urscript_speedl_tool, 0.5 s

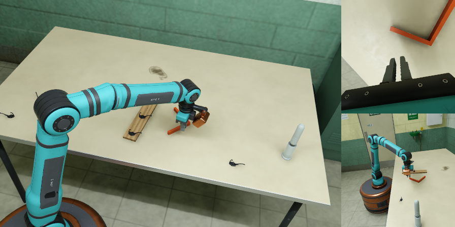R 122 1114 1030, 0 100 1, 39 -1 92, 12. Base. Camera 1199, 4 71 71, 100 -5 0

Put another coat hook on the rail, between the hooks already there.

speedl(in_tool([-0.210, -0.023, 0.002, 0.00, 0.01, 0.05]), a=5)
rq_move(228)
set_base([0.000, 0.000, 0.000])
